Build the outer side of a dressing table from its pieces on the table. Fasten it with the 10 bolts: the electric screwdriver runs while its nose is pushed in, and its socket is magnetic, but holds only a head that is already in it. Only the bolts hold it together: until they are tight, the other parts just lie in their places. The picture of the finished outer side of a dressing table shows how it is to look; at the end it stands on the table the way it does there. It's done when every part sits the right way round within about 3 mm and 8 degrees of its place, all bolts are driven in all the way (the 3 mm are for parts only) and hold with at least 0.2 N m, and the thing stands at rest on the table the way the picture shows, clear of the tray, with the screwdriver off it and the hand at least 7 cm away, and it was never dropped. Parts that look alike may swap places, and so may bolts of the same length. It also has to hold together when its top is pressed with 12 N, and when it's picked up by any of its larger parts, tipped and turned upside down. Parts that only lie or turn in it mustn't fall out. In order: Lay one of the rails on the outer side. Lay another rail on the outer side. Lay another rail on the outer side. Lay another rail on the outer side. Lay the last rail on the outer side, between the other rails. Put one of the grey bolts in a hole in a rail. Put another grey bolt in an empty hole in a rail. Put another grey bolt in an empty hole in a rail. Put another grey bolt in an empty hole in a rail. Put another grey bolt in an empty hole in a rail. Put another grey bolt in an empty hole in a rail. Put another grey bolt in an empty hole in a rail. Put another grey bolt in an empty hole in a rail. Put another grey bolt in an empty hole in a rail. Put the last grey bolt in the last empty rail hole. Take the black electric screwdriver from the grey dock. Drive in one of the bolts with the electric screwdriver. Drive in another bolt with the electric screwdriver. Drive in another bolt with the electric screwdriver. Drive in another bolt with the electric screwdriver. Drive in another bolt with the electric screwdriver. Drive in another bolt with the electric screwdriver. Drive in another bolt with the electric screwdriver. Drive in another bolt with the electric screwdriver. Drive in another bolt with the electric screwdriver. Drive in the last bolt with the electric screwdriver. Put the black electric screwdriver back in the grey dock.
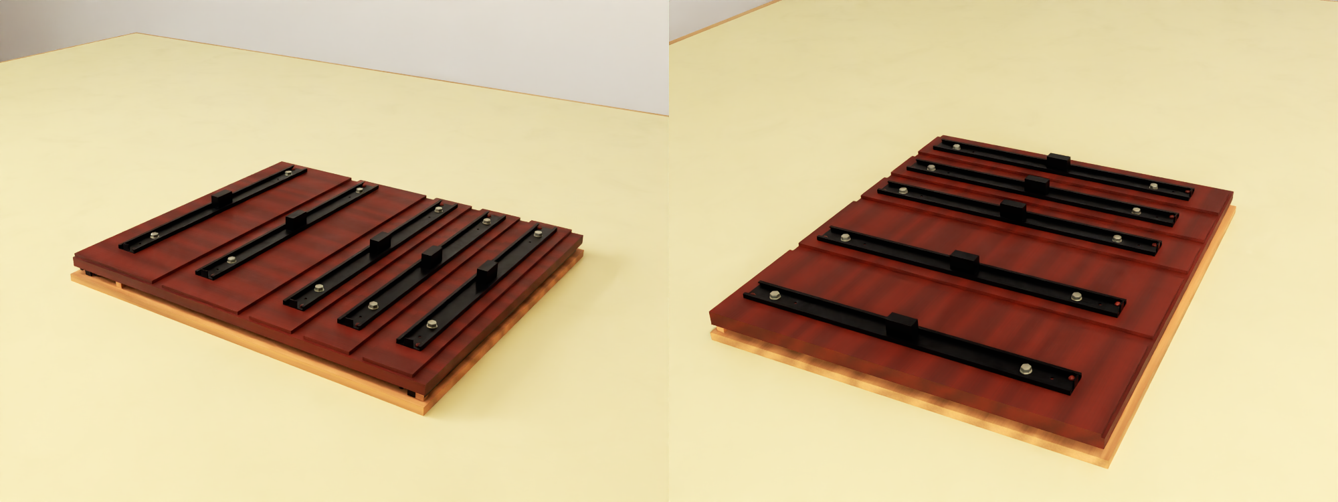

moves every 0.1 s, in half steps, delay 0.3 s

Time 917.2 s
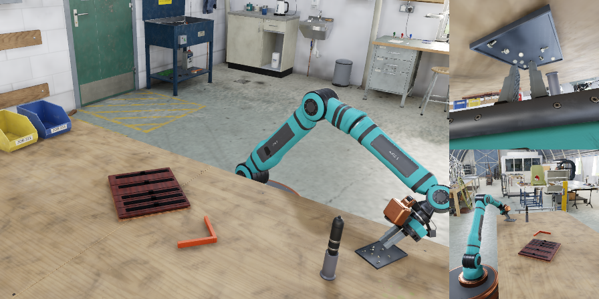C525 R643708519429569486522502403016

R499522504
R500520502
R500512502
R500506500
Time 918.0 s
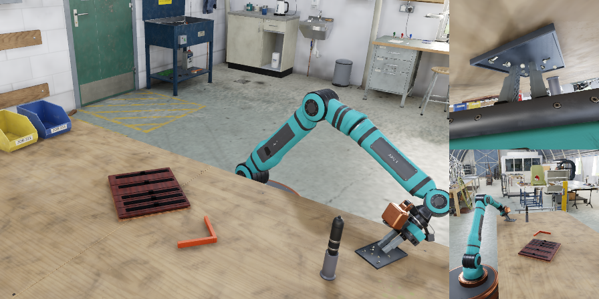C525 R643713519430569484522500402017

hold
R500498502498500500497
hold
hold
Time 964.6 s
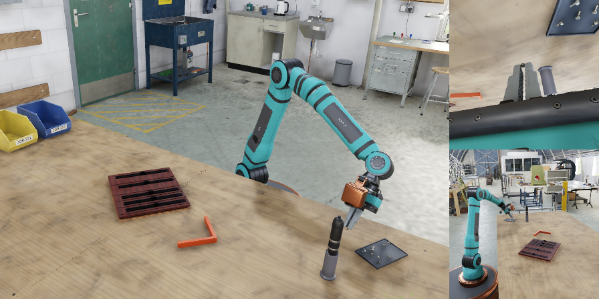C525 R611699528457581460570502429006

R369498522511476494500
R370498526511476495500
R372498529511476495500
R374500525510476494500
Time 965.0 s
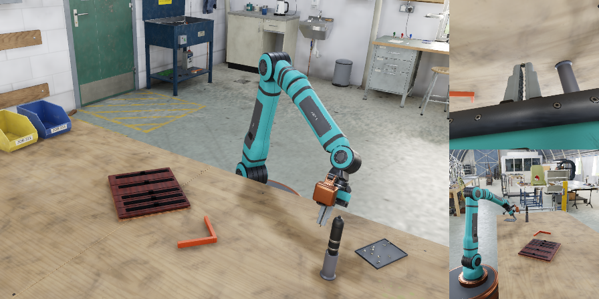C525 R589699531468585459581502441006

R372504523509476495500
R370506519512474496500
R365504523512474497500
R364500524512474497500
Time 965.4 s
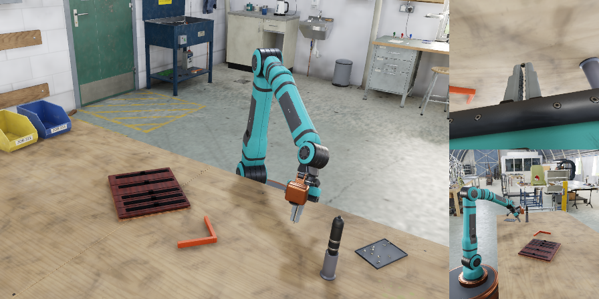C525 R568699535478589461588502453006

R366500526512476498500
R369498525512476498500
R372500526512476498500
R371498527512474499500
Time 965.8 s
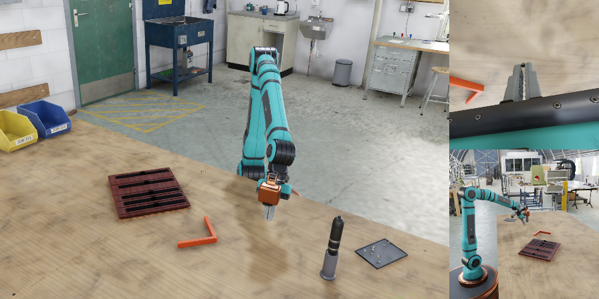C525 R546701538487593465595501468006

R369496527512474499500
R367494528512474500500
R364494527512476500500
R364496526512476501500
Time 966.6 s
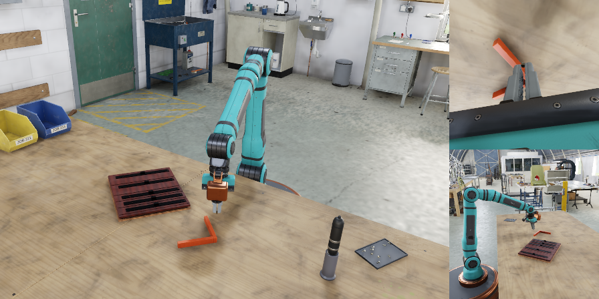C525 R505700546499597475600500496006

R370500520514476503500
R370500520514476504500
R371498522513474504500
R371494523511474504500
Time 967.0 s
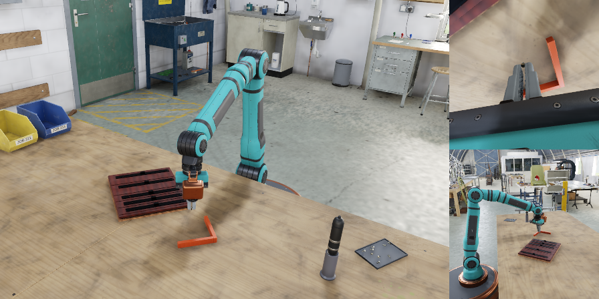C525 R479700550502599484599500513006

R368494526511474505500
R370498526513476506500
R377504523513478506500
R392512520511482506500
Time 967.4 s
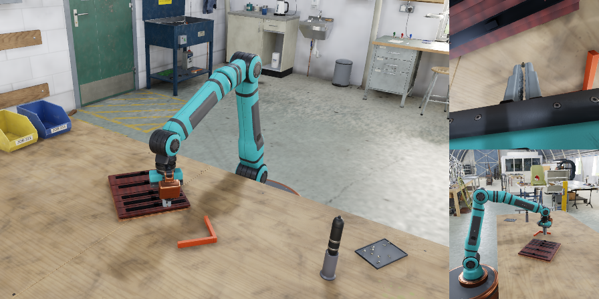C525 R457700553503600491596500527006

R423520514507486505500
R457526509
R480524504
R493520501
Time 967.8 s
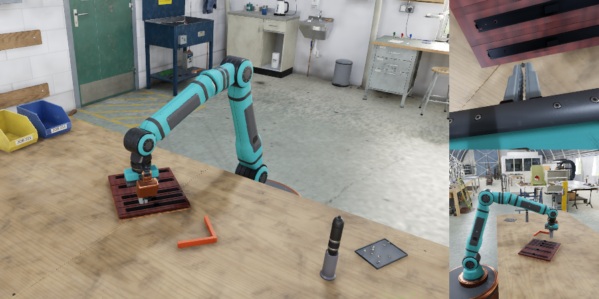C525 R436700557501600498592500540006

R497512501
hold
hold
R502498501
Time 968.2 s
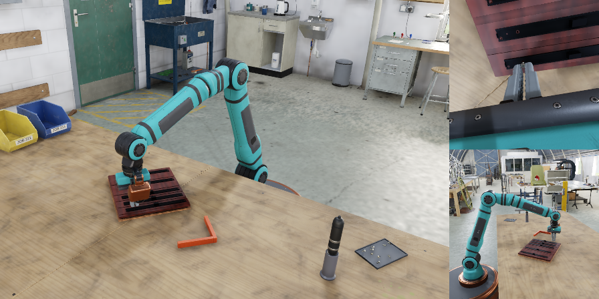C525 R430705558500600499590500543006

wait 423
R500496504
R496490518500502500500
R492486531500504500500
R486490544498506499500
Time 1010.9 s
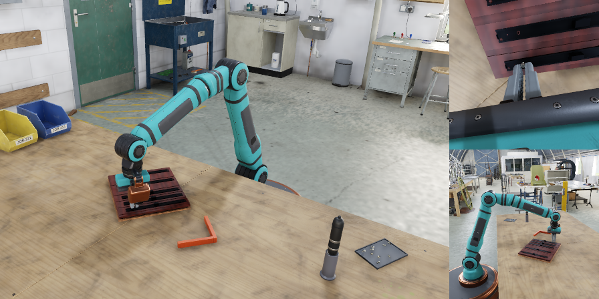C525 R430706558500600499590500543006

R484496548498506499500
R485502542498506499500
R489502530
R495502517
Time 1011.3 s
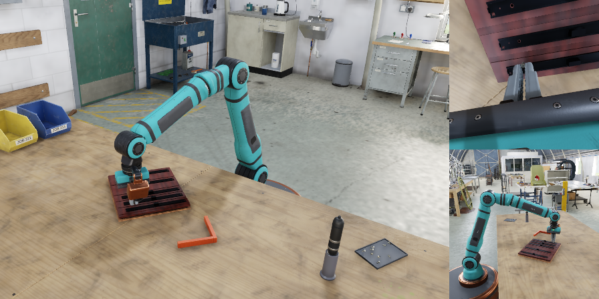C525 R429705561500600499591500542006

R496504509
R498504504
hold
hold
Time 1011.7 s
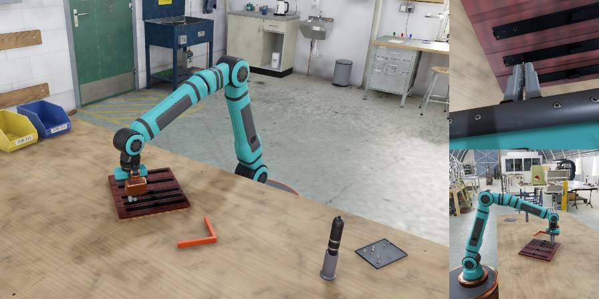C525 R426705568501600498592500539006

R502498501
hold
hold
hold
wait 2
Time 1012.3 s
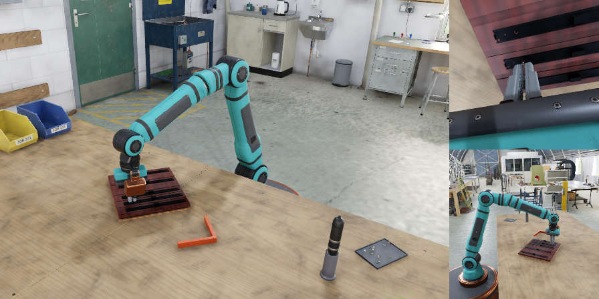C525 R426706568501600498592500539006

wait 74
R501498503
R499500502504500502500
R499502502
R502502501
R502502501502500501500
R501500503
R501502503
hold
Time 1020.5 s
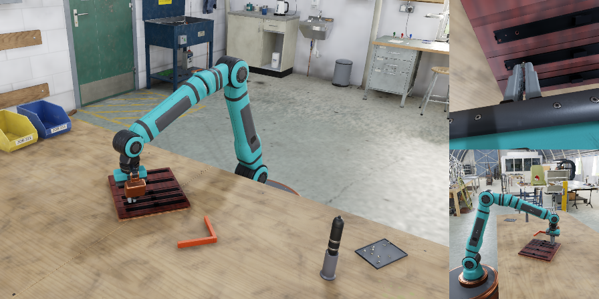C525 R426707568500600500592500539006

R502502501
R503500499
hold
R503498499
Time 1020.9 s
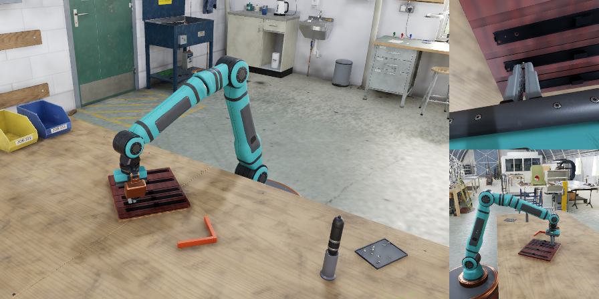C525 R426708569500600500592500539006

hold
hold
hold
hold
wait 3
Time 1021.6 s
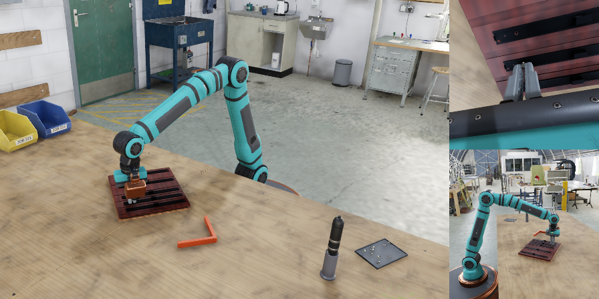C525 R426708568500600500592500539006

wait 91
R502500501
hold
R502502501
hold
R502502501
hold
R502502501500490500500
R501500503500474500500
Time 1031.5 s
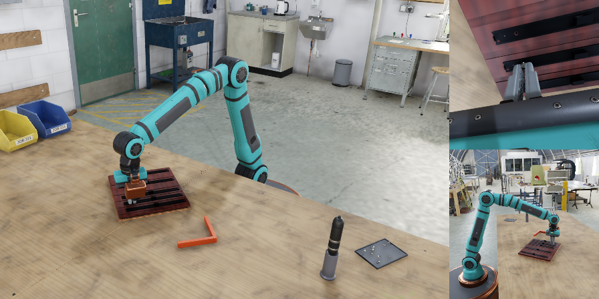C525 R426708568500600500592500539006

R505500504502448501500
R506500505502422501500
R506500506502410501500
R505500506502414501500
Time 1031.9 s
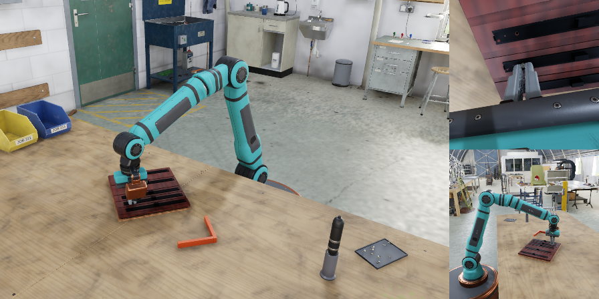C525 R426709568500600500590500544006

R506500506501424501500
R505500506501428502500
R503498505503430501500
R501498506503430501500
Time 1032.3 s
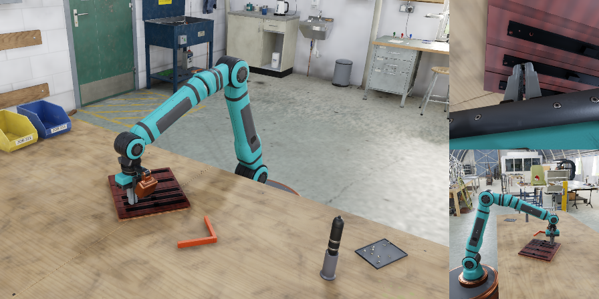C525 R426709569500600500561500580006

R500498506503430501500
R499498506500430502500
R499498506500422502500
R500498506502408502500
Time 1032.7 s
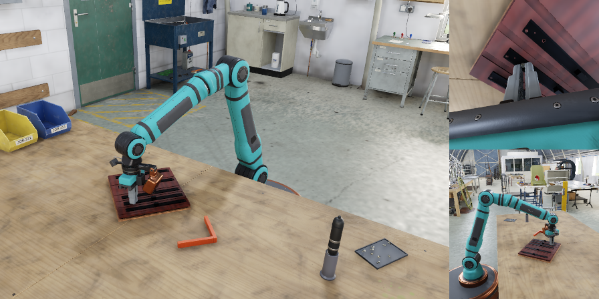C525 R427709570500600501523499597006

R499498506502412502500
R501496504502428502500
R503498503502464501500
R504500502500500500500
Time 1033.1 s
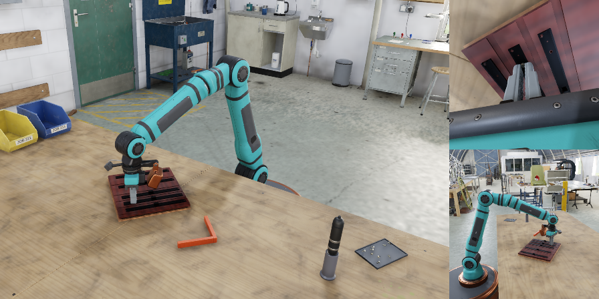C525 R427709570500600500478500597006

R503500499500538500500
R503502499498568499500
R502502496498592499500
R502502494499608497500
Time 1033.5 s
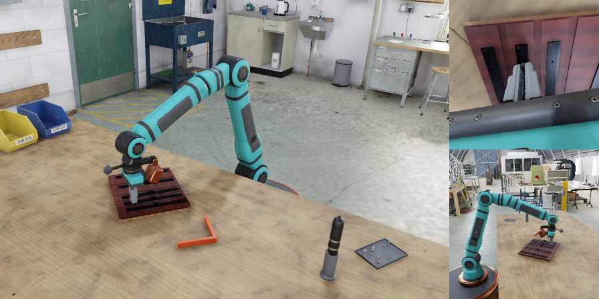C525 R427709571500600501451499587006

R501500494498618498500
R498500494498622498500
R498500496498622498500
R497502497497622499500
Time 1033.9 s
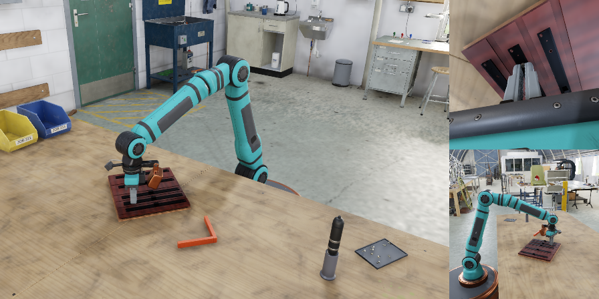C525 R427709570499600500487500599006

R496502497497622499500
R496502498497622500500
R496502499499622499500
R494502501498622499500
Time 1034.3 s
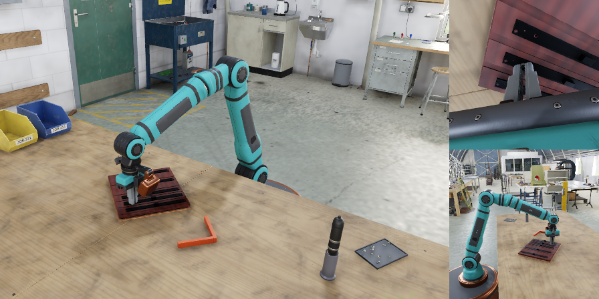C525 R426709569501600501561499579006

R493502501499622497500
R493504503498622500500
R494504504500624498500
R493502505500624500500
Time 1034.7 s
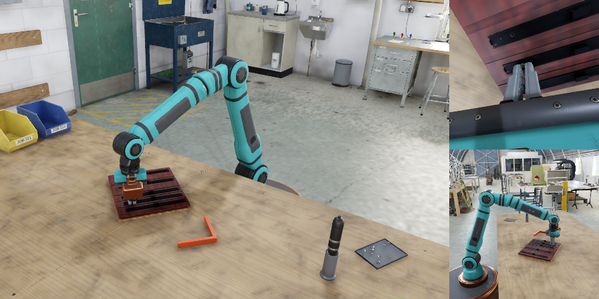C525 R425709568501600500598499520006

R494502506499622498500
R494502506500622500500
R495502507500622500500
R496502507500622500500
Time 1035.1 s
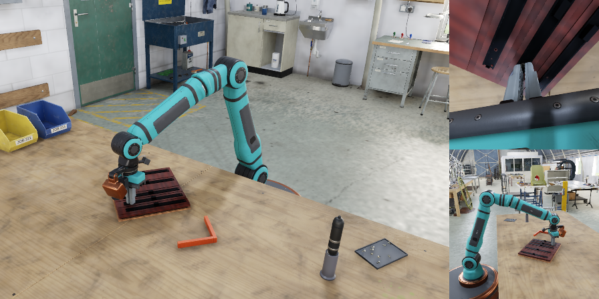C525 R424709569501600500587499451006

R498502508498622499500
R501500509498622499500
R503500509500622500500
R504500508500622500500
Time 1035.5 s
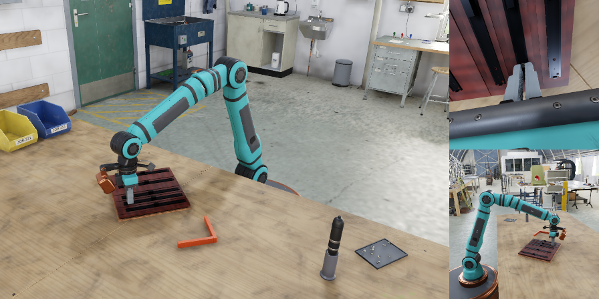C525 R423709570501600500533500406006

R504500507500622498500
R505500507499622498500
R507500507499622498500
R508500506499622499500
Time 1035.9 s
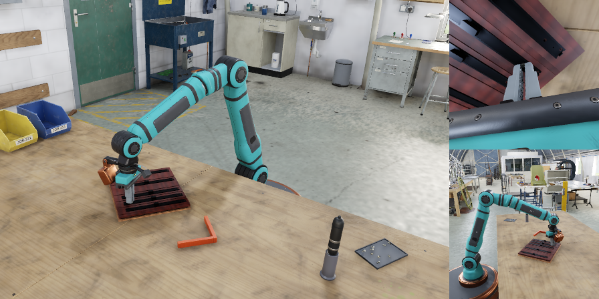C525 R424709571500600499464499407006

R508500506498622499500
R509500505499622497500
R508500502501616498500
R508500501500608498500
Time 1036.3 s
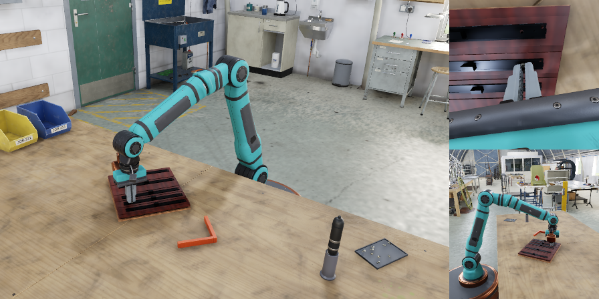C525 R424709572499600500416499446006

R508500500500588498500
R506500501500566498500
R504500501499542498500
hold
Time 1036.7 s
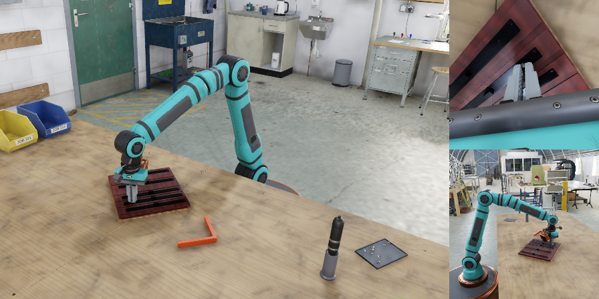C525 R426709572499600500402499519006

hold
hold
hold
hold
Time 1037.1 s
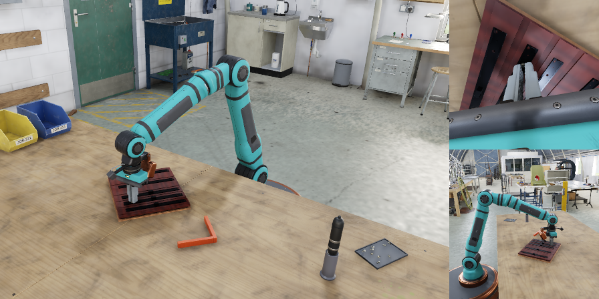C525 R426709572499600500412499548006

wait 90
R503498501
R503496501
hold
R503496501500500500509
hold
R501496502500500500514
R501496502500500500503
R501496502500500500497
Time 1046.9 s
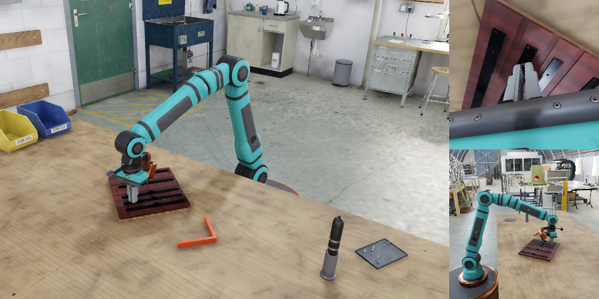C525 R426709572499600500413499549006

hold
hold
hold
hold
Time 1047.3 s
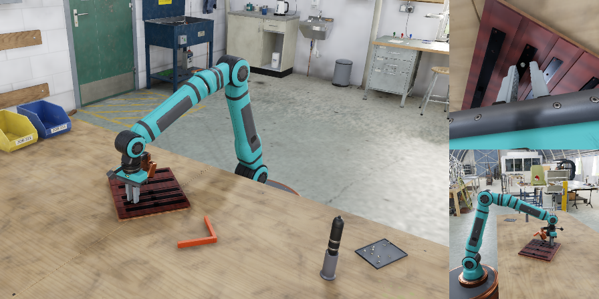C525 R426709572500600500413499549020

R503498501500500500497
hold
R501498502500500500497
R501498502500500500497
